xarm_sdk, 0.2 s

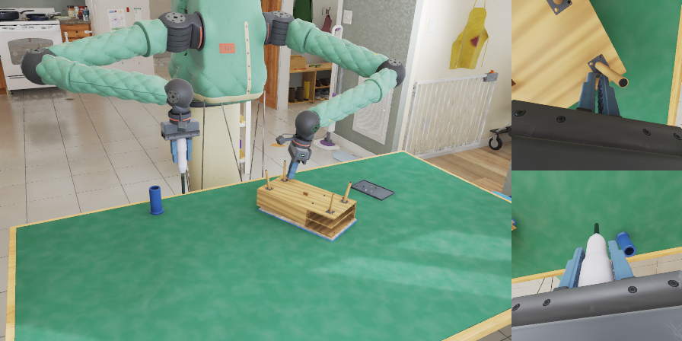R 608 -403 232, 0 0 -100, -1 -100 0, 35. L 621 4 98, -11 -20 -97, -93 35 3, 6. Base. Camera 1829 -773 766, -81 42 -42, 45 89 2
right.set_servo_cartesian([608.3, -402.6, 231.6, 179.9, 0.2, -0.3])
right.set_gripper_position(267)
left.set_servo_cartesian([621.1, 4.3, 98.3, 178.1, -13.2, -110.4])
left.set_gripper_position(47)
base.move(0.0, 0.0, 0.0)

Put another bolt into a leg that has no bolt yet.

right.set_servo_cartesian([608.3, -402.7, 232.3, 179.8, 0.2, -0.3])
right.set_gripper_position(2)
left.set_servo_cartesian([620.4, 5.6, 98.1, 178.1, -13.2, -110.4])
left.set_gripper_position(0)
